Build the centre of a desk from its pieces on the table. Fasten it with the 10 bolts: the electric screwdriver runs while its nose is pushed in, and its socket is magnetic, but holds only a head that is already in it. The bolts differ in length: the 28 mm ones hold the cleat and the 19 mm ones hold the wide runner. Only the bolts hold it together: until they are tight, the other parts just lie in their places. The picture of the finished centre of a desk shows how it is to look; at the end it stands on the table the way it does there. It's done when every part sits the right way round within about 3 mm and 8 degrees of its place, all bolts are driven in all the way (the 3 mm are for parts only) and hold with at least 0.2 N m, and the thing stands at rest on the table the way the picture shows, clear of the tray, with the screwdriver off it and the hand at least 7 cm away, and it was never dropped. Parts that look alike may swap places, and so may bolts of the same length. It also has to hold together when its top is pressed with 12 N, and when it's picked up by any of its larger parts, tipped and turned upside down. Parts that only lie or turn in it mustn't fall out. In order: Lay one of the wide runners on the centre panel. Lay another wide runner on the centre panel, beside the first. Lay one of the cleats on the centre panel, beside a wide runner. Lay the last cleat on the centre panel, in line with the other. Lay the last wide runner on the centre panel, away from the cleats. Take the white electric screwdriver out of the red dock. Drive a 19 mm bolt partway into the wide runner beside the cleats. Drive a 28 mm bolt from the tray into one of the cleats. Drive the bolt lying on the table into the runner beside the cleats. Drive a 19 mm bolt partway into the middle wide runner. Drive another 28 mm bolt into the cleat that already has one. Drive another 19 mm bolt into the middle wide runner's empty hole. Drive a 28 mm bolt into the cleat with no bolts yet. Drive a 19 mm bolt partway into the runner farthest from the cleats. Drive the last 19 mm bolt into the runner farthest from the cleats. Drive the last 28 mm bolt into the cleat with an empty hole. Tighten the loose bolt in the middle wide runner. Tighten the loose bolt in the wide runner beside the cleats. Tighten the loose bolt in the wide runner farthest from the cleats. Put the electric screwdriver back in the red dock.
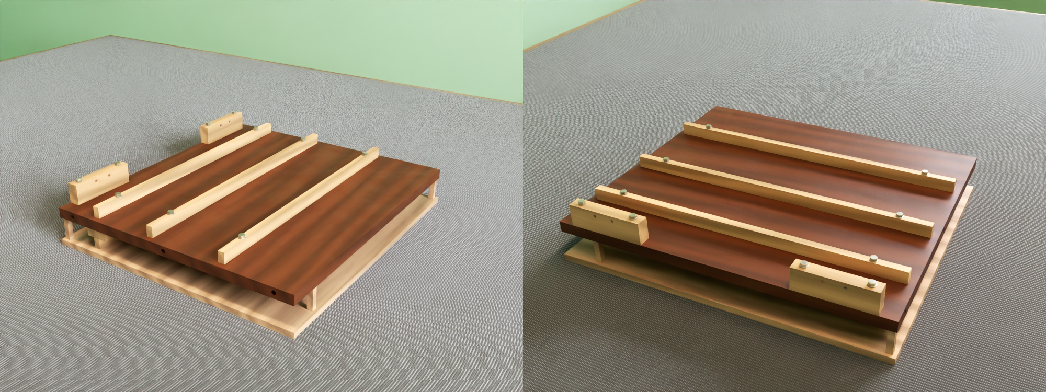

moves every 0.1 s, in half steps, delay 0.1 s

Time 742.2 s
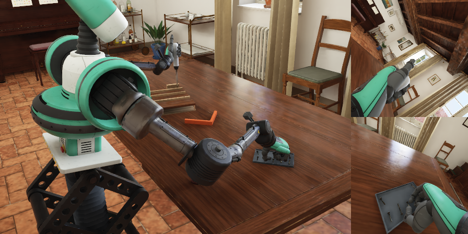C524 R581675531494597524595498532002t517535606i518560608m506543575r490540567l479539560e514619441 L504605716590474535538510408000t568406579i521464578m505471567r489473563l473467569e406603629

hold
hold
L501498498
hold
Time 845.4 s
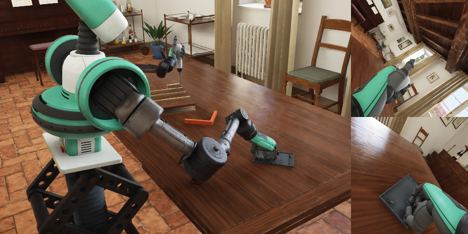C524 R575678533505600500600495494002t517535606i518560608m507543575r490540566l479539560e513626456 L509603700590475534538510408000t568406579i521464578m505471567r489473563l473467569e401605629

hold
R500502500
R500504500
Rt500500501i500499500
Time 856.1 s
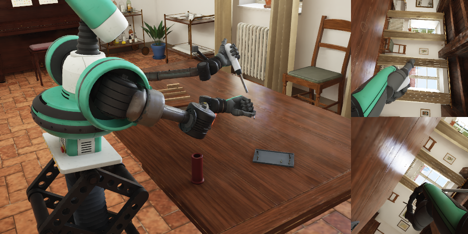C524 R574649580588513455543511589000t518541606i519554608m507546562r490543556l478542551e510617499 L564585627581442509484465408000t568406579i521464578m505471567r489473563l473467569e441614610

R498486529473478486500
R498486529473478486500
R500486530471478487500
R498486529471478487500
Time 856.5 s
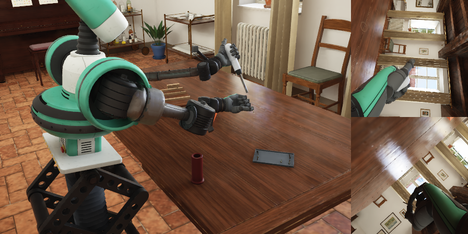C524 R574646587595496469531527591000t518541606i519554608m507546562r490543556l478542551e510615501 L564585627581442509484465408000t568406579i521464578m505471567r489473563l473467569e441614610

R499486527471478485500e507482505
R499486525473480486500
R498486523476482489500
R498488518481486493500 L501500498
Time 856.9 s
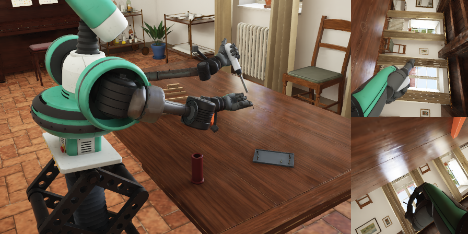C524 R574643594597481486521543588000t518541606i519554608m507546562r490543556l478542551e511611502 L564585627581442509484465408000t568406579i521464578m505471567r489473563l473467569e441613610

R500492513487490495500 L502502494
R502496507 L505510491
R501496503498498499500 L509516486
L509514486
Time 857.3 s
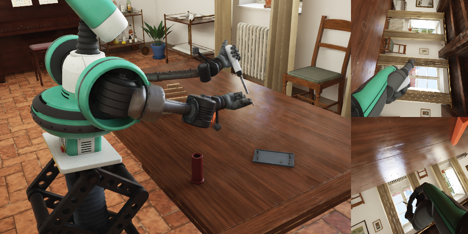C524 R574641597597477494517549585000t518541606i519554608m507546562r490543556l478542551e511610502 L565587626581442509484465408000t568406579i521464578m505471567r489473563l473467569e442614609

L506510489
L502506494
hold
hold
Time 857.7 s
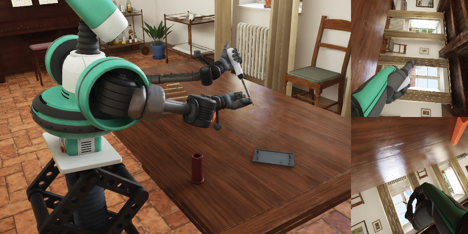C524 R574641597597477494517549585000t518541606i519554608m507546562r490543556l478542551e512610502 L566589624581442509484465408000t568406579i521464578m505471567r489473563l473467569e443615608

hold
hold
hold
hold
hold
hold
hold
hold
hold
hold
hold
hold
hold
hold
Ri503484488
Rt503514491
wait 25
R497498501502500501500
R497496503504500501500
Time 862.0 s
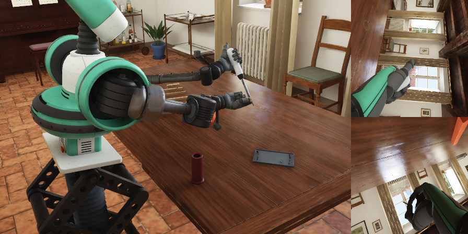C524 R574641597597477494517549585000t518541606i519553608m507546562r490543556l478542551e512610502 L566589624581442509484465408000t568406579i521464578m505471567r489473563l473467569e443615607

R496494505508498503500
R497494508509498503500
R497496508
R495498507504500501500
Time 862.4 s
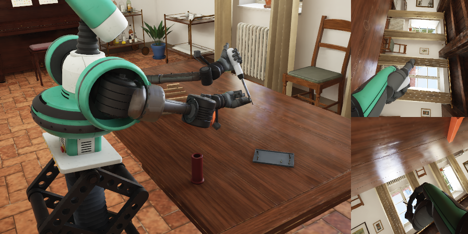C524 R574640598598480493515545588000t518541606i519553608m507546562r490543556l478542551e511610502 L566589624581442509484465408000t568406579i521464578m505471567r489473563l473467569e443615607

R494498504
R494496500
R497496497
R503496497i504484487
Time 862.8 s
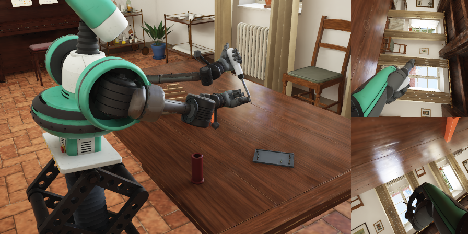C524 R573640599598480493515544588000t518541606i519553608m507546562r490543556l478542551e511610503 L566589624581442509484465408000t568406579i521464578m505471567r489473563l473467569e443615607

R504496501
R499498502i504484487
R496500501
R497496497
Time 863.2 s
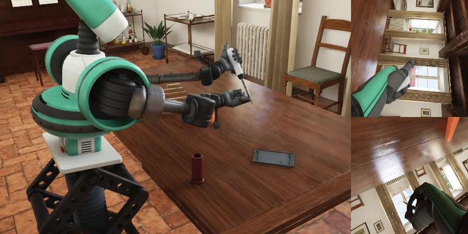C524 R574640599598480493515544588000t518541606i519553608m507546562r490543556l478542551e511610503 L566589624581442509484465408000t568406579i521464578m505471567r489473563l473467569e443615607

L501496498498500499500
R502496501
hold
R497498501 L498498499
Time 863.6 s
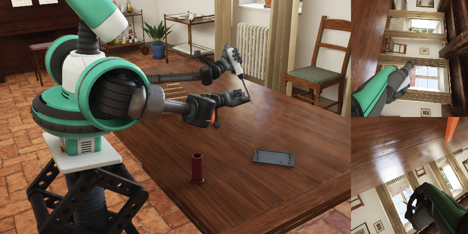C524 R574640598598480493515544588000t518541606i519553608m507546562r490543556l478542551e511610503 L566589624581442509484464408000t568406579i521464578m505471567r489473563l473467569e443615607

R496496499
R499496497
R502496501
R499498504
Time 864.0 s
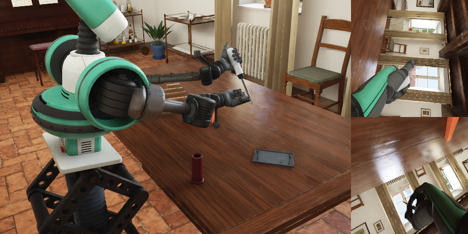C524 R574639598598480493515544588000t518541606i519553608m507546562r490543556l478542551e511610503 L566589624581442509484464408000t568406579i521464578m505471567r489473563l473467569e443615607

hold
R494498498 Li501500494
R496496494
R499496497
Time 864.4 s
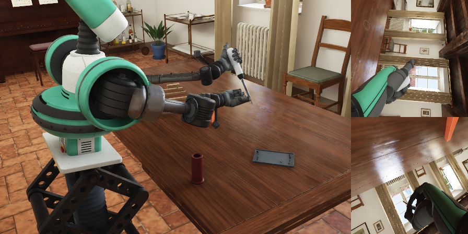C524 R573639599598480493515544588000t518541606i519553608m507546562r490543556l478542551e511610503 L566589624581442509484464408000t568406579i521464578m505471567r489473563l473467568e443615608

Rt501514491 Ll500499496
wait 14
Rt501514492
R497496501
R499496502497494503500 L499498497501504496500
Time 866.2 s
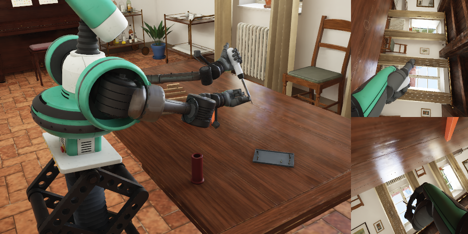C524 R573639598598480493515544588000t518541606i519553608m507546562r490543556l478542551e511610503 L566589624581442509484464408000t568406579i522464577m505471567r489473563l473468568e443615608

R499496502492484510500 L496496492506514489500
R498496499490476516500 L495494490510524484500
R496496499490472516500 L493494489510528483500
R499496497490472517500e533472456 L493494491510528483500e485492518
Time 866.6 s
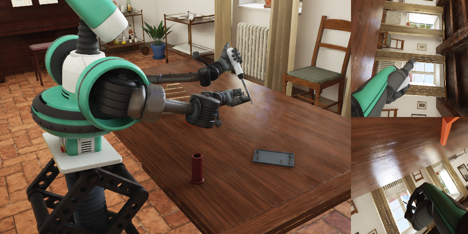C524 R573639599599486504503549587000t518541606i519553608m507546562r490543556l478542551e515608498 L565588623578437498473469409000t568406579i522465577m505471567r489473563l473468568e441615609

R501496498490472517500 L493494491510528483500
R501496498490472517500 L493494491510528483500
R499498497488472517500 L491496490509528482500
R499496497491476514500 L493496491507524486500
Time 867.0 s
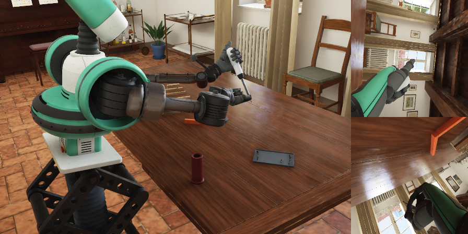C524 R573639600597499525480554581000t518541606i519553608m507546562r490543556l478542551e521602489 L563587620567429478452481414000t568406579i522465577m505471567r489473563l473468568e438613612

hold
R500496500
hold
hold
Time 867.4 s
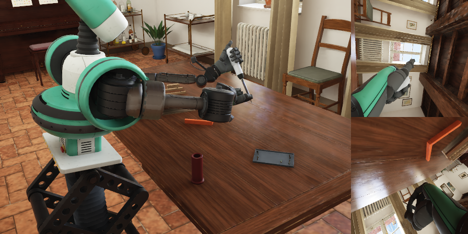C524 R573639600594506535468556576000t518541606i519553607m507546562r490543556l478542551e523598486 L562587619560426468442488419000t568406579i522465577m505471567r489473563l473468568e438612613

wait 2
R498500499
R498502499501506496500 L500498500497494503500
R499502502505514491500 L501498503493486508500
R499500502508520488500 L503496503490480511500
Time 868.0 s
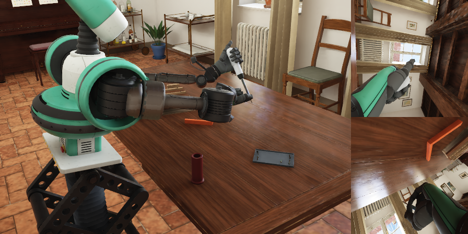C524 R573639600594505533470556577000t518541606i519553607m507546562r490543556l478542551e523599487 L562587619561427470444487418000t568406579i522465577m505471567r489473563l473468568e438612613

R497498501509522486500t500514491 L505496504489478513500i500500494
R498498499508516490500 L503496503492484510500
R498498499504508495500 L502496501
hold
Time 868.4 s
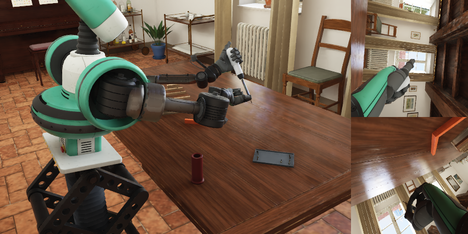C524 R573639600598496520485553583000t518541606i519553607m507546562r490543556l478542551e520604491 L564587621570430482457479412000t568406579i521465577m505471566r489473563l473468568e438615611

hold
hold
hold
hold
hold
hold
hold
hold
hold
hold
hold
hold
hold
hold
hold
hold
hold
hold
Rt500514491
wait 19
Ri504484487
hold
hold
Rt499514491
hold
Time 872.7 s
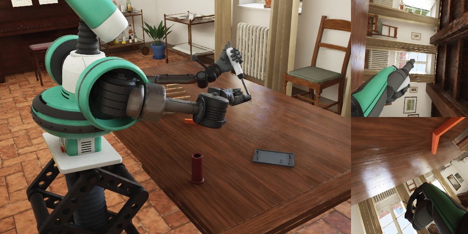C524 R573639599598495519486553584000t518541606i519553607m507546562r490543556l478542551e520605491 L564587621570431483457478412000t568406579i521465577m505471566r489473563l473468568e439615611

hold
Rt500511493i503487490
Rt500504498i501495497
Rt500499500i500501500
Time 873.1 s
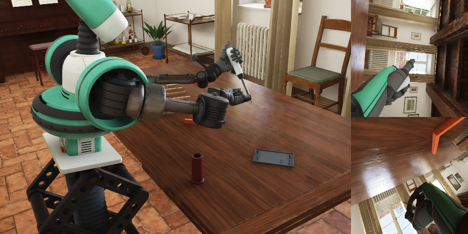C524 R573639599598495519486553584000t518541606i519553608m507546562r490543556l478542551e520605491 L564587621570431483457478412000t568406579i521465577m505471566r489473563l473468568e438615611

hold
R500500500t500498500i500502500
Rt500497500i499503500
Rt500494500i499506500m500500501r500499501l500500501
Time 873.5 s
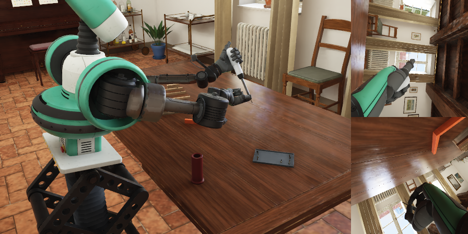C524 R573639600598495519486553584000t517539606i519555608m507546562r490543556l478542551e520605491 L564587621570431483457478412000t568406579i521465577m505471566r489473563l473468568e439615611

R498498499t500493500i499506500m500499505r500498503l500498503 L498498499497500501500
Rt500496500m499499506r500497504l501497504
Rm499500506r500498506l500499504
Rm500500506r500500504l500500503
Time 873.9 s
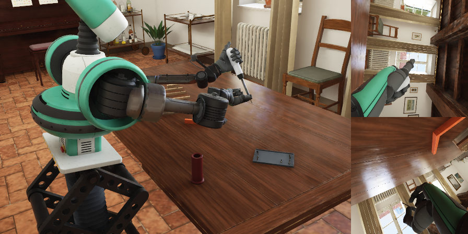C524 R573639600598495519486553584005t517533606i518561608m506544568r490541560l479540554e520605491 L564588621570431484457477412000t568406579i521465577m505471566r489473563l473468568e438616611

Rm500499504r500500504l500500503
Rm500499504
Rm500500502r500500502l500500502
hold
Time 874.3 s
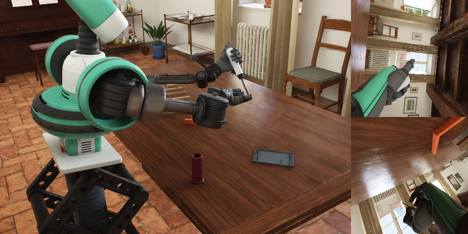C524 R573639600598495519486553584005t517533606i518561608m506543573r490540565l478540558e520605491 L564587621570431484457477412000t568406579i521465577m505471566r489473563l473468568e438616611

Rm500500501r500500501l501499501
hold
hold
hold
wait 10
